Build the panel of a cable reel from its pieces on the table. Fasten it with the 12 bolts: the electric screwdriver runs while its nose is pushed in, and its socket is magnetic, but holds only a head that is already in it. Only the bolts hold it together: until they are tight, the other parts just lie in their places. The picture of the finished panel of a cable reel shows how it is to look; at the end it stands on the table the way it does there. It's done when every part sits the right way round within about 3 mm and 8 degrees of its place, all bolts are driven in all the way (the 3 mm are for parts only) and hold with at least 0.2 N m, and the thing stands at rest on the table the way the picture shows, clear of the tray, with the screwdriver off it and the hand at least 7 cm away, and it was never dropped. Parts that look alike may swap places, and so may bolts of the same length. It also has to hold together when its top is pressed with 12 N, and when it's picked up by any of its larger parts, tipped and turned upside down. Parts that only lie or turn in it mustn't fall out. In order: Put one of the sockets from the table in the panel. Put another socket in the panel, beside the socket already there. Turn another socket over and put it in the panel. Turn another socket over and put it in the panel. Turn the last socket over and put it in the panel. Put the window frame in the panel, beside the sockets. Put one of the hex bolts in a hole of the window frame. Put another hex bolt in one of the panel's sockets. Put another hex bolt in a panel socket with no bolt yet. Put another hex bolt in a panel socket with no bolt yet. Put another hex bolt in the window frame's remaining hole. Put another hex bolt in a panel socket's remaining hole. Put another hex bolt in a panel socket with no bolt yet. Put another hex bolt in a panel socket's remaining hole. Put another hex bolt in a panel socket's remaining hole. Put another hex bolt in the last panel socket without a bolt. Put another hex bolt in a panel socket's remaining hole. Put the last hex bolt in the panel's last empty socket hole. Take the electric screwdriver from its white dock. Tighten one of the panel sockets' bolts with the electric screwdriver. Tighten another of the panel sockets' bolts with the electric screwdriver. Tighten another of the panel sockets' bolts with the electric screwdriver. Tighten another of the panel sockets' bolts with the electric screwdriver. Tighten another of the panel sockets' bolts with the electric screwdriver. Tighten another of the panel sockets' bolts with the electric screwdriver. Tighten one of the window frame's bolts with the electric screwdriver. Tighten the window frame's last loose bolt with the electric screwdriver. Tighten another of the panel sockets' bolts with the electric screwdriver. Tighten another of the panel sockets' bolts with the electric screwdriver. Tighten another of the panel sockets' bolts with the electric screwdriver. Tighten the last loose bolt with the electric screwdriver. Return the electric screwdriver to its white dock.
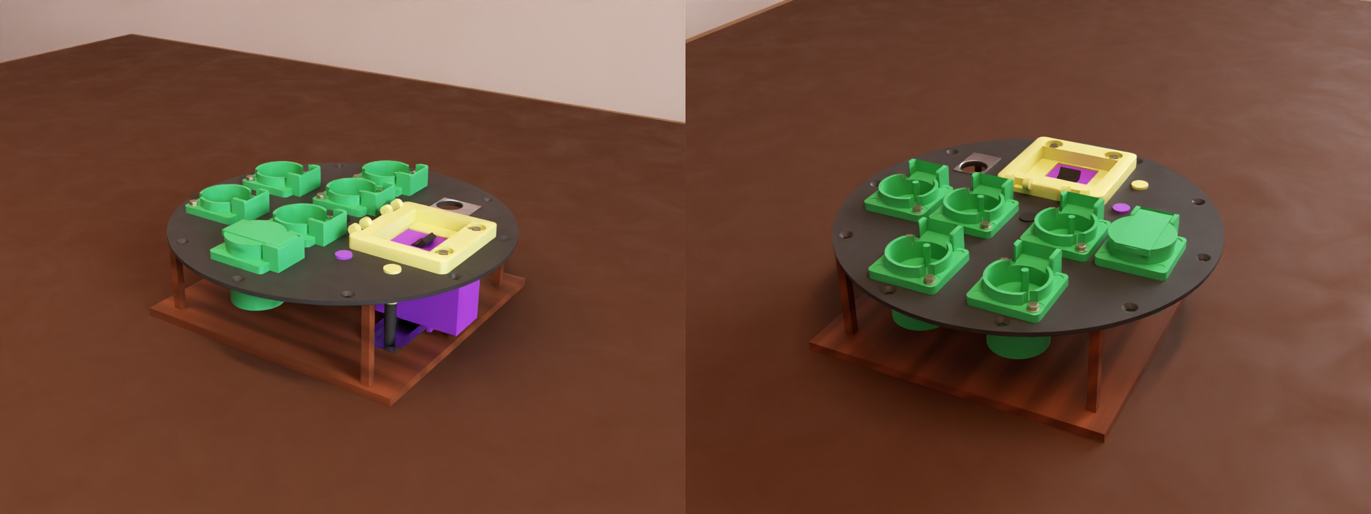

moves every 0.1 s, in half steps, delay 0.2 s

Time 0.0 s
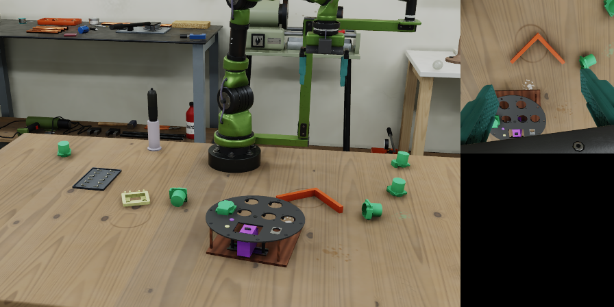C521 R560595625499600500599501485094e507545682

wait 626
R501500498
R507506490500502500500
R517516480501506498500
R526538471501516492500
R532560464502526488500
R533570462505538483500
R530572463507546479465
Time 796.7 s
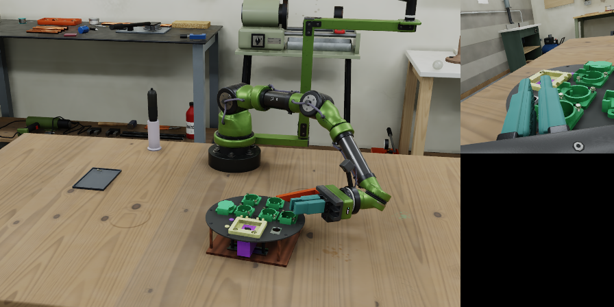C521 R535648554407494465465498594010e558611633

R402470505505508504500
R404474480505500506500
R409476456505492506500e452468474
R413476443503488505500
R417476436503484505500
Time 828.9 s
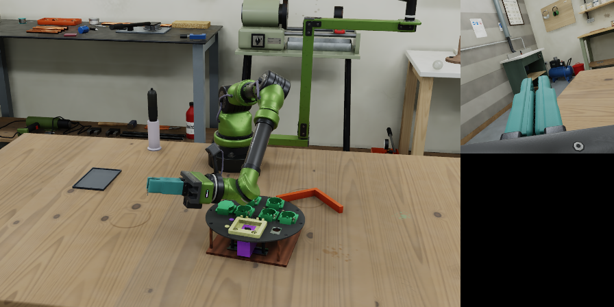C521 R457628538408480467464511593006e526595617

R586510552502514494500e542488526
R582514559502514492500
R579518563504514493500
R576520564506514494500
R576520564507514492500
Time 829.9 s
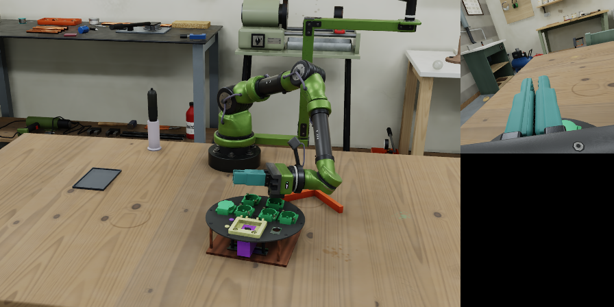C521 R503637568401492489488507599006e551592633

R594522513502492494500e510512503
R580528498501490496500
R559538492505488497500e511534493
R535538490504490499500
R514532494504496501500
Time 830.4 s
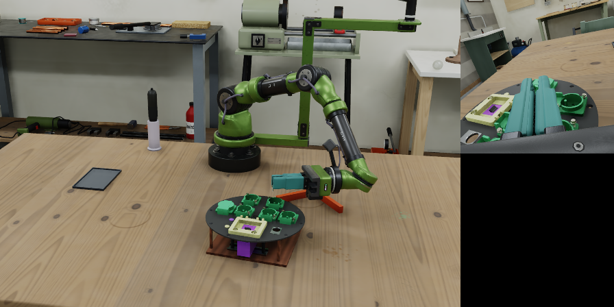C521 R526644574401498484484505599006e555594636

R506526495502498501500
R501520498
hold
R500504500
hold
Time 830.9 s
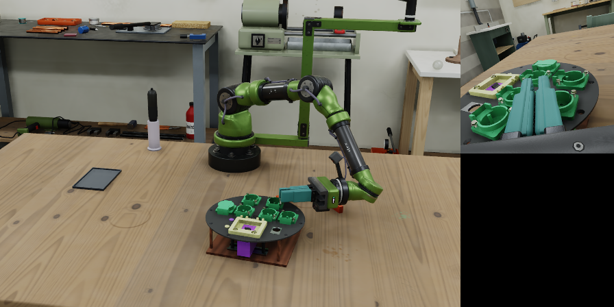C521 R530651573402498481481503598006e556601634

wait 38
R500502500
R500504500
R500504500
hold
R500502500
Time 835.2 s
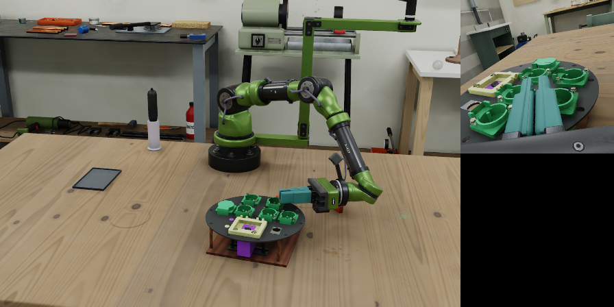C521 R530652573402499481481503598006e557601634

hold
hold
R501502498
R503502499
hold
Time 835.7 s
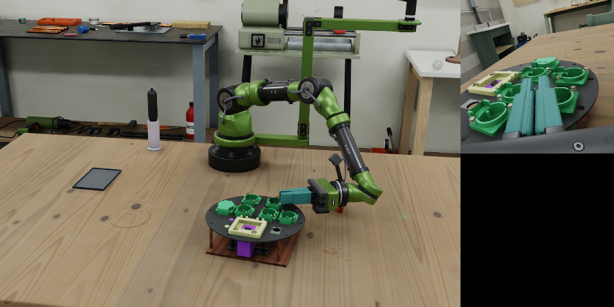C521 R530653573402499481481503598006e557602634

R499500502
R497500501
R499500497
hold
R500500500
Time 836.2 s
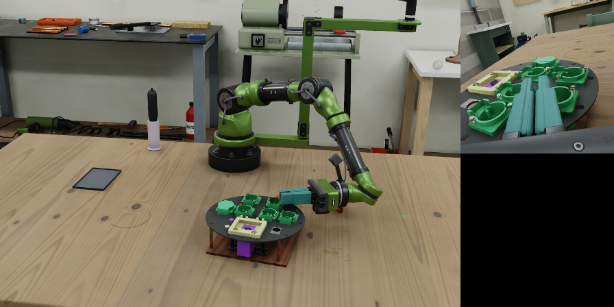C521 R530653573402499481481503598006e557602634

hold
R501502503
hold
hold
hold
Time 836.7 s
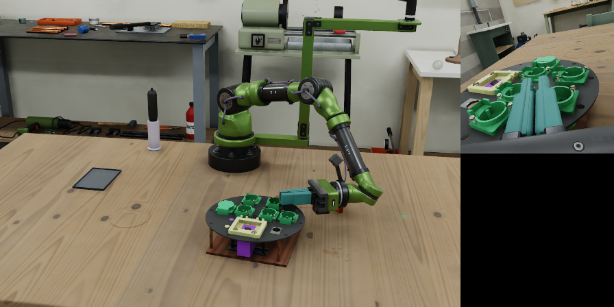C521 R530653573402499481481503598006e557602634

hold
hold
hold
hold
hold
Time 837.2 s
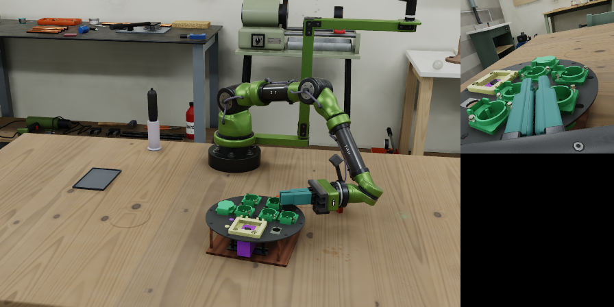C521 R530653573402499481481503598006e557602634

hold
hold
hold
hold
hold
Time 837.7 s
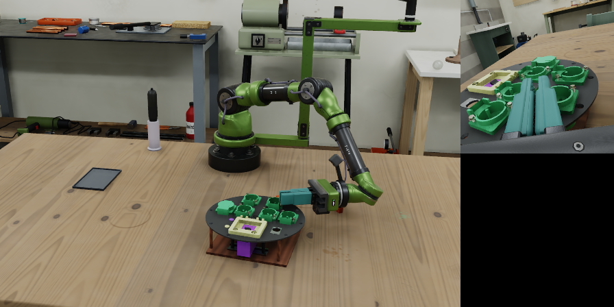C521 R530653573402499481481503598006e557602634

hold
hold
hold
hold
hold
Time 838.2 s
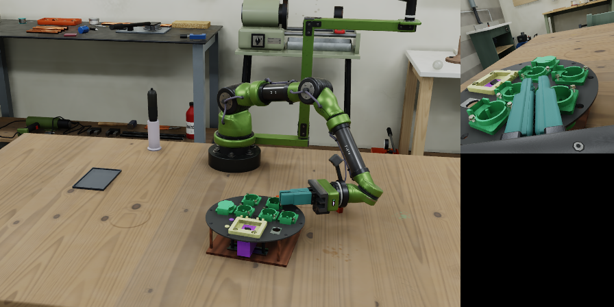C521 R530653573402499481481503598006e557602634

hold
hold
hold
hold
hold
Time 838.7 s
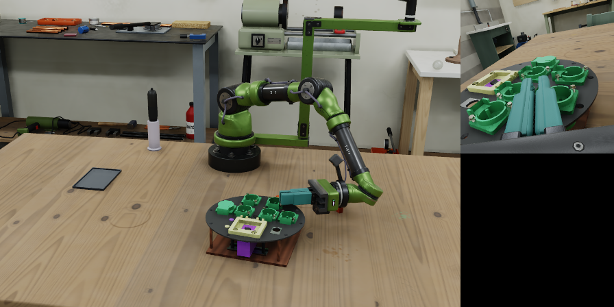C521 R530653573402499481481503598006e557602634

hold
hold
hold
hold
hold
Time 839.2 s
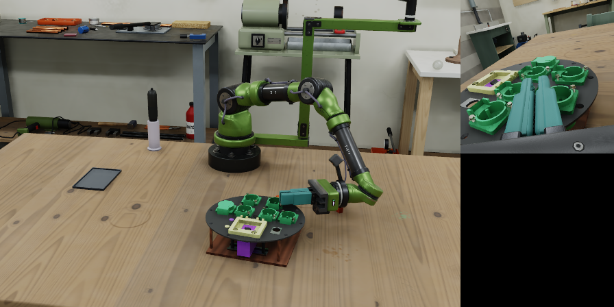C521 R530653573402499481481503598006e557602634

hold
hold
hold
hold
hold
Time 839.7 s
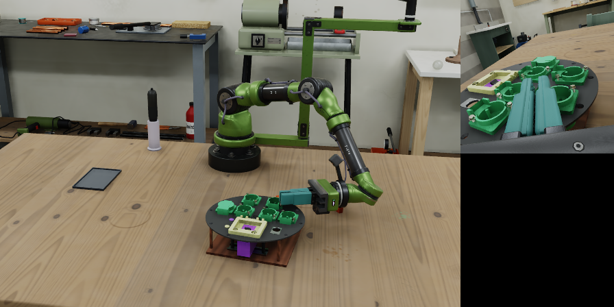C521 R530653573402499481481503598006e557602634

hold
hold
hold
R498502499
hold
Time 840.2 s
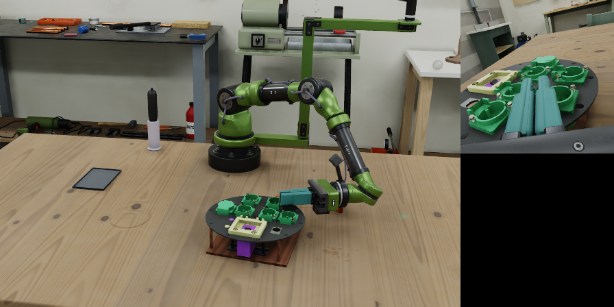C521 R530653573402499481481503598006e557602634

R499500497
hold
R500500500502500501504
hold
hold
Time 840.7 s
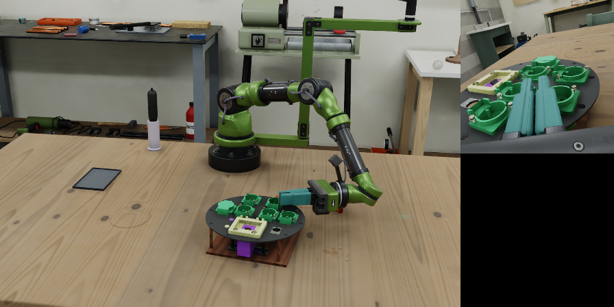C521 R530653573402499481481503598006e557602634

hold
hold
hold
hold
hold
